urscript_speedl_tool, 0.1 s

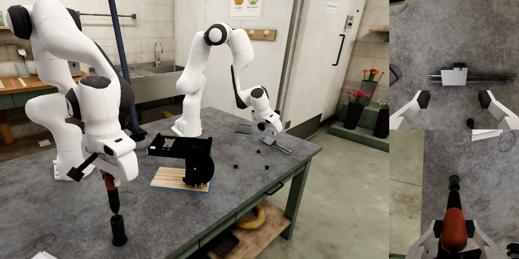R -234 402 549, 0 100 0, -83 0 56, 34. L 448 553 1252, 41 87 26, 52 0 -85, 74. Camera 649, 1 41 91, 100 -2 0

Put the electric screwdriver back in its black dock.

speedl(in_tool([0.000, 0.007, 0.092, 0.00, 0.00, 0.00]), a=5) # right
rq_move(255) # right
speedl(in_tool([0.000, 0.000, 0.000, 0.00, 0.00, 0.00]), a=5) # left
rq_move(18) # left
